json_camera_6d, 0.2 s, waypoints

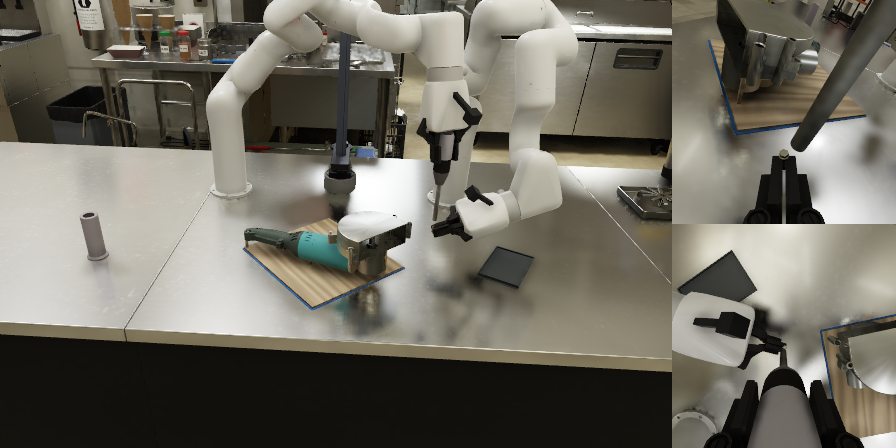R 239 -161 1127, 6 94 32, -90 19 -38, 38. L 256 11 1233, -95 31 9, -19 -75 64, 2. Camera 674, 3 -88 -48
{"right": {"position": [0.239, -0.161, 1.127], "rotation": [0.424, 0.270, -0.865, -0.904, 0.191, -0.383], "gripper": 0.038}, "left": {"position": [0.256, 0.011, 1.233], "rotation": [-0.263, -0.589, -0.764, -0.188, -0.746, 0.639], "gripper": 0.002}}

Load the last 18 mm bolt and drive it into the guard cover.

{"right": {"position": [0.238, -0.163, 1.126], "rotation": [0.424, 0.269, -0.865, -0.904, 0.191, -0.383], "gripper": 0.000}, "left": {"position": [0.257, 0.001, 1.230], "rotation": [-0.263, -0.589, -0.764, -0.188, -0.746, 0.639], "gripper": 0.000}}
